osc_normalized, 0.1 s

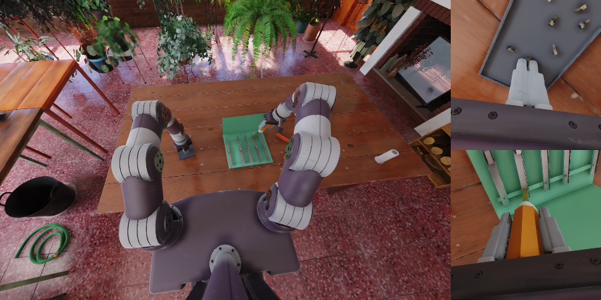R 525 -296 894, 18 31 -93, -2 95 31, 35. L 488 177 775, 0 0 -100, 54 -84 0, 2. Base. Camera 9 -9 1585, 49 -6 -87, -12 -99 0

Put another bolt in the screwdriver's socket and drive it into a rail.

[-0.002, -0.006, -0.001, 0.012, -0.017, 0.000, 0.46, 0.001, 0.000, 0.006, 0.000, 0.000, 0.000, 1.00, 0.000, 0.000, 0.000]
